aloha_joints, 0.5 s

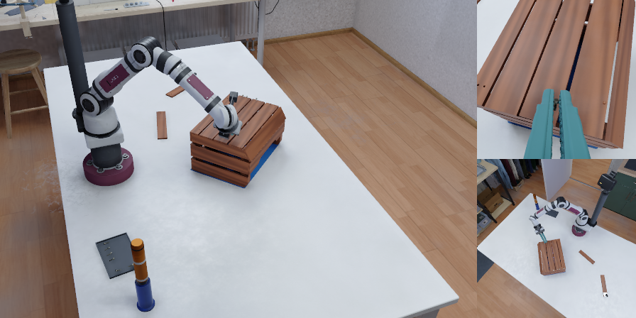R joints 47 39 86 13 96 36, 384 -176 197, 29 65 -70, 80 -56 -19, 6. Camera -82 -1475 1144, 28 74 -61, 94 -35 2
[0.817, 0.683, 1.504, 0.227, 1.674, 0.637, 0.07]

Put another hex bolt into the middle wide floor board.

[0.613, 0.818, 1.309, 0.400, 1.723, 0.634, 0.00]
